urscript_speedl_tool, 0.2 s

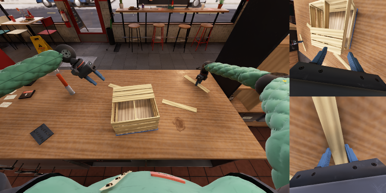R 551 718 809, -3 100 0, 83 2 56, 45. L -292 430 510, 52 85 -1, -85 52 0, 66. Base. Head 0 48. Camera 1518, 0 75 66, 100 0 0

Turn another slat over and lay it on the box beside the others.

speedl(in_tool([-0.001, -0.164, -0.141, 0.33, 0.24, 0.16]), a=5) # right
rq_move(174) # right
speedl(in_tool([-0.009, -0.136, 0.057, 0.46, 0.01, 0.00]), a=5) # left
rq_move(103) # left
set_base([0.000, 0.000, 0.00])
set_head([0.00, 0.00])
